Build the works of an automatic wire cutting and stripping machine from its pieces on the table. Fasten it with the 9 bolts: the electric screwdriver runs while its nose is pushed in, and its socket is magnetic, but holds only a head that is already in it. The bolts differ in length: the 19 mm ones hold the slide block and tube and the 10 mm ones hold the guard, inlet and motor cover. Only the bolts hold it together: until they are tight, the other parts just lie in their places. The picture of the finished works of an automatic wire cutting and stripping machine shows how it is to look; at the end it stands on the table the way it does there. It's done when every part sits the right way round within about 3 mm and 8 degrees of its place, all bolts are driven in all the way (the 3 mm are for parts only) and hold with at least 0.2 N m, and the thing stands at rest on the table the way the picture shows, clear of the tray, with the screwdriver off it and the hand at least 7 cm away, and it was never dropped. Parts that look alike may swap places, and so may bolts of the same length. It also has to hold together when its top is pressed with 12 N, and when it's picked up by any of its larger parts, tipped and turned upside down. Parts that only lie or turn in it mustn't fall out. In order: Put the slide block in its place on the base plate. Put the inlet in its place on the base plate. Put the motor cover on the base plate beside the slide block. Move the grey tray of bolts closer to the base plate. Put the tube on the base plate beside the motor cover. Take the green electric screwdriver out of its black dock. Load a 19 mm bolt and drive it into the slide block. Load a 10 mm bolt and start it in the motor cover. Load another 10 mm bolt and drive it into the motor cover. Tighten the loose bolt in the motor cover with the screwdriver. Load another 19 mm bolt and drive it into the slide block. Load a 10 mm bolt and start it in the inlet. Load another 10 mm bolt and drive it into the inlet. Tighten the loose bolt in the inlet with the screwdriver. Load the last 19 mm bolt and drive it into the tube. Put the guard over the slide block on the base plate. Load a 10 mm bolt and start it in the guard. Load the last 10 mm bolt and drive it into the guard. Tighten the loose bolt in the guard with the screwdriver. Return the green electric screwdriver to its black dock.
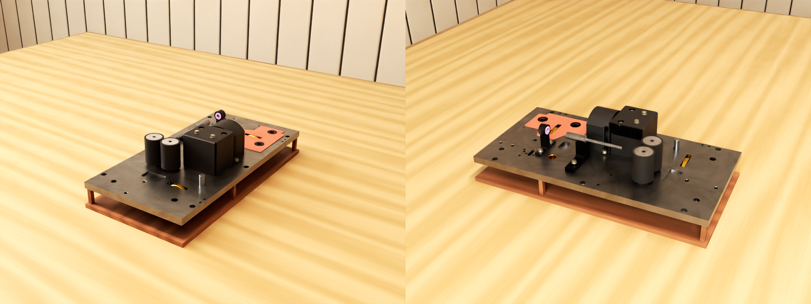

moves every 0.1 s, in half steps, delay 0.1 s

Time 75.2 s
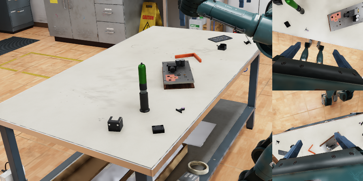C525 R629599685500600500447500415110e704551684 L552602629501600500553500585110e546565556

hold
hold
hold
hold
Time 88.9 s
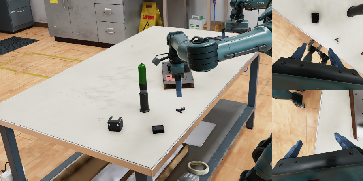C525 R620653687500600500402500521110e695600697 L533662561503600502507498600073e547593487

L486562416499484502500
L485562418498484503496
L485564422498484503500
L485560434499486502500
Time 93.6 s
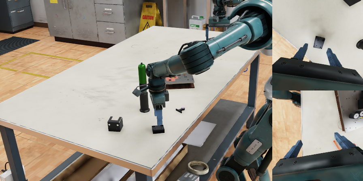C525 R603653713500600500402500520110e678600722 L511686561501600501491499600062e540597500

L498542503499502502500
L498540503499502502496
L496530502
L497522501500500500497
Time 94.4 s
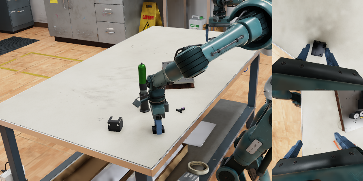C525 R603653713500600500402500520110e678600722 L511697562500600501492499600051e537601504

hold
L502500501500500500460
L500500500500500500460
L498500499500500500460
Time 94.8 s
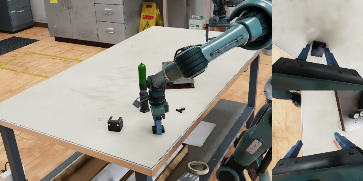C525 R603653713500600500402500520110e678600722 L510697562500600501492499600039e537601504

L498500499500500500460
hold
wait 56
L497490501
L497472501
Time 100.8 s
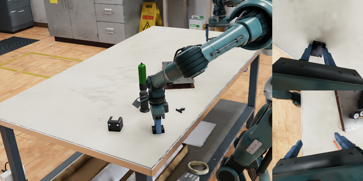C525 R603653713500600500402500520110e678600722 L510697562500600500492500600039e537601504

L497450501
L497434501500498500500
L498420503500492500500
L500404512500484500500
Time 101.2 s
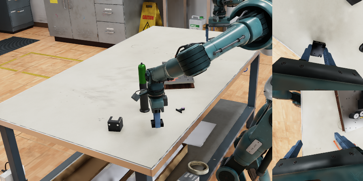C525 R603653713500600500402500520110e678600722 L510683562500600501489499599039e540597500

L500396521500476500500
L498398527500466500500
L498402536500458500500
L497404545501450498500e477480524
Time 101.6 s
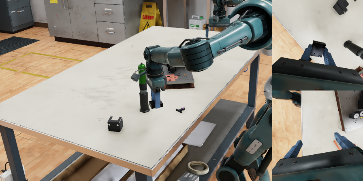C525 R603653713500600500402500520110e678600722 L509661568500600501465499594039e540593499

L499408555501444498500
L497416561500440500500
L497426570500434500500
L495432578500428500500
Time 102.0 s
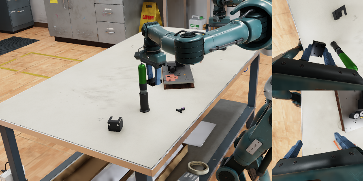C525 R603653713500600500402500520110e678600722 L509642581500600500428500569039e532589509

L496436583500426500500
L500442588500426500500
L502450589500424500500e468472583
L500460588500424500500
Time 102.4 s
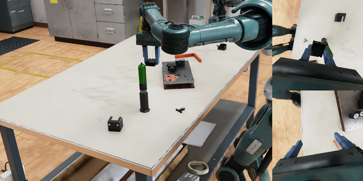C525 R603653713500600500402500520110e678600722 L509631597500600500404500527039e524584527

L499468587502424501500
L498478584502424501500
L497484581500424500500
L495494585500424500500
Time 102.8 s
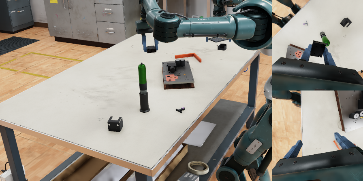C525 R603653713500600500402500520110e678600722 L508625615501600500405501470039e520581545

L493506586502424501500
L494516584502424501500
L494528579500424500500
L495546578499426502500
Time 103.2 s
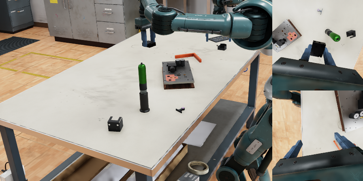C525 R603653713500600500402500520110e678600722 L507627634501600500436501423039e521581563

L496562571499430502500
L496574563502434501500
L497586549502446501500
L501598535502462501500
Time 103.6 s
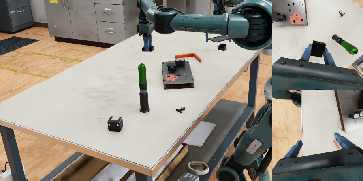C525 R603653713500600500402500520110e678600722 L506641649501600500482500402039e524588577

L504594521499478502500
L503576511500490500500
L500550504
L497522501
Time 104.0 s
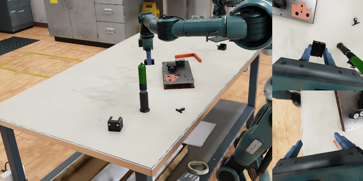C525 R603653713500600500402500520110e678600722 L507659653501600500497500400039e526597581

L500504500
hold
hold
hold
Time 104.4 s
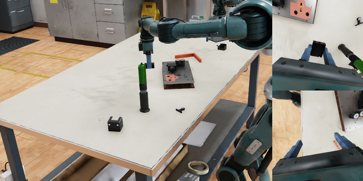C525 R603653713500600500402500520110e678600722 L507661653501600500497500400039e526597582

hold
B500498500
B500493500
B500488500
B500484500
B500479500
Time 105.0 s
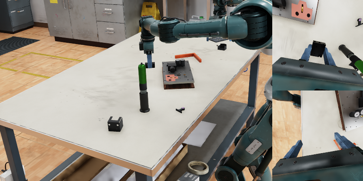C525 R605653716500600500402500520110e681600726 L509661656501600500497500400039e529597585

B500475500
B500472500
B500469500
B500467500
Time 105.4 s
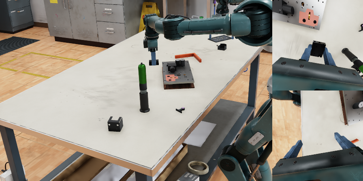C525 R611653725500600500402500520110e687600736 L515661666501600500497500400039e535597596

B500465500
B500463500
B500463500
B500463500
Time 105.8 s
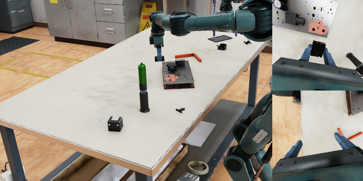C525 R621653740500600500402500520110e696600750 L524661681501600500497500400039e544597609

B500464500
B501465501
B501467501
B500470500
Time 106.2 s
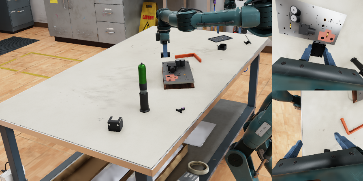C525 R628653752500600500402500520110e703600763 L531661692501600500497500400039e552597622

B500473500
B500476500
B500480500
B500484500
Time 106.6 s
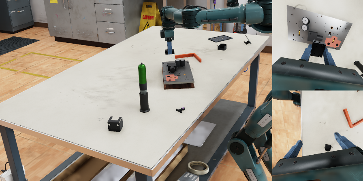C525 R634653762500600500402500520110e709600772 L538661703501600500497500400039e557597631

B500489500
B500494500
hold
hold
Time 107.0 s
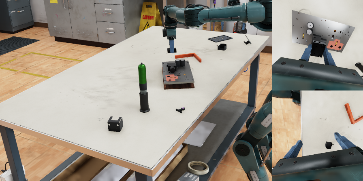C525 R636653765500600500402500520110e711600775 L539661706501600500497500400039e559597634

hold
hold
hold
hold
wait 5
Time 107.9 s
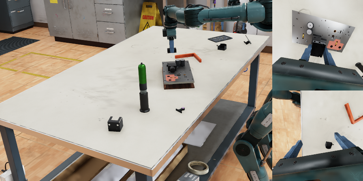C525 R636653765500600500402500520110e711600775 L539661705501600500497500400039e559597634

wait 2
L502508501
L504522505
L503538506
L503548506
L502548504
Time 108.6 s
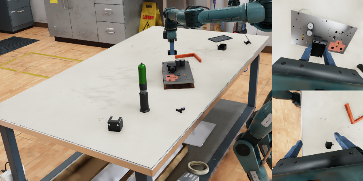C525 R636653765500600500402500520110e711600775 L540668707501600500497500400039e560601636

L501538503
L499522502
hold
L500502500
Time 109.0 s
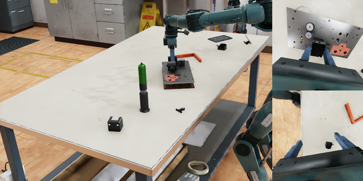C525 R636653765500600500402500520110e711600775 L540674707501600500497500400039e562604637

hold
hold
hold
hold
hold
hold
hold
L500498500
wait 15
L498506503
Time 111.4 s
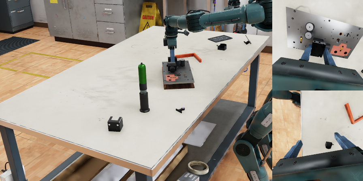C525 R636653765500600500402500520110e711600775 L540674707501600500497500400039e562604637

L496516507499500502500
L497522505
L498520503
L499516502
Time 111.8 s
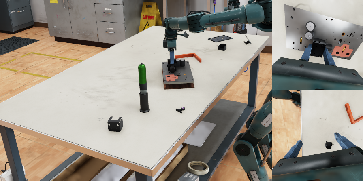C525 R636653765500600500402500520110e711600775 L539678708500600500497500400039e563606640

L502510501
L502506501
L501506503
L499508502
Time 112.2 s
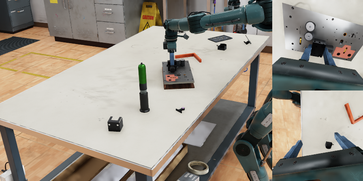C525 R636653765500600500402500520110e711600775 L539680708500600499497499400039e564607640

L500508500
hold
hold
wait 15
L500508496
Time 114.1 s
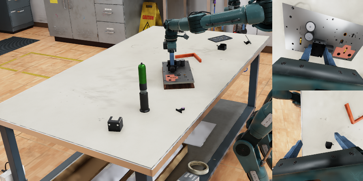C525 R636653765500600500402500520110e711600775 L539680708500600499497499400039e564607640

L500510493
hold
hold
hold
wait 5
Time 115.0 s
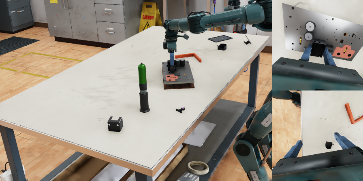C525 R636653765500600500402500520110e711600775 L539680708500600500496500400039e564607640

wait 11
L500510493
hold
hold
L502506497
hold
hold
hold
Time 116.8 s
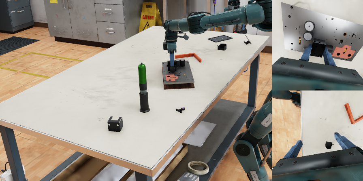C525 R636653765500600500402500520110e711600775 L539680708500600500497500400039e563607639

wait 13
L502506497500500500515
L502506497500500500510
hold
hold
hold
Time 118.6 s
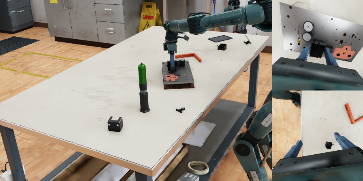C525 R636653765500600500402500520110e711600775 L539681707500600500497500400049e563607639

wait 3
L500496500
L499478502
L497458501
L497438501
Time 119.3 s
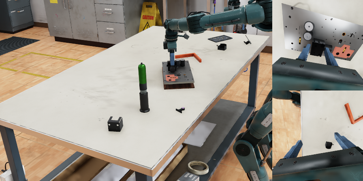C525 R636653765500600500402500520110e711600775 L539676707500600500497500400049e562605638

L497432501
L497438501
L498454499
L498476499
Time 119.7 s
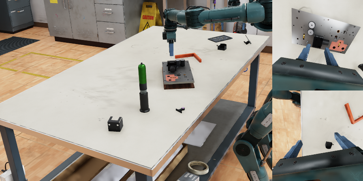C525 R636653765500600500402500520110e711600775 L538663707500600500497500400049e560598636

L500492500
hold
hold
hold
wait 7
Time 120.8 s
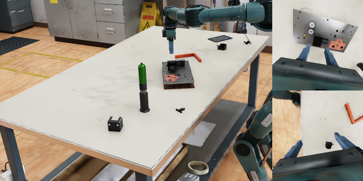C525 R636653765500600500402500520110e711600775 L538662707500600500497500400049e560598636

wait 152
L501500498
L502500480500504500500
L505500459497514501503
L504500436496530502500
L505502418495546504494
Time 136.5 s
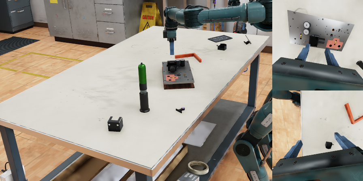C525 R636653765500600500402500520110e711600775 L539662699499600499485498401052e557597627

L505508404493558505500
L505514399491566504500
L506516397491570504500
L507516396488570505500
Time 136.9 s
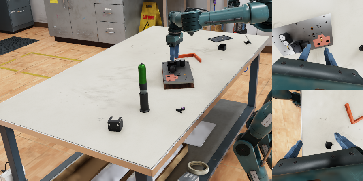C525 R636653765500600500402500520110e711600775 L541665675492600495436491424046e553596607

L508516397486572504500
L508516397485572503500
L508516397483572502503
L508514397482572499500
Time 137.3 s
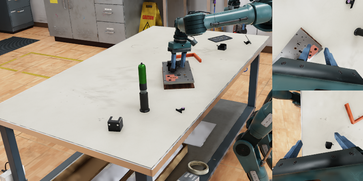C525 R636653765500600500402500520110e711600775 L543668652485598490406483470049e554594588

L507514398482572499496e520486421
Re500500500 L506516402482572499494
L507516403479572497500
L507518403478570499500
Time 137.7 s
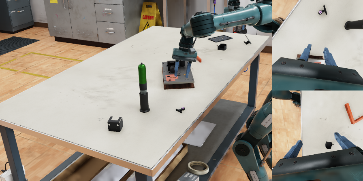C525 R636652765499600500402500520110e711600775 L544671633480597486403483518043e560591571

L510526406476570498500
L510528414477570496500
L504532424477566496500
L498534435477558496503
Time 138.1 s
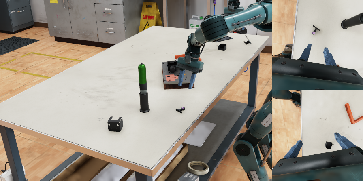C525 R636653765500600500402500520110e711600775 L546677614474595482425492566043e568592557

L498534451481542496500
L497530468490526497496
L497518485497512498500
hold
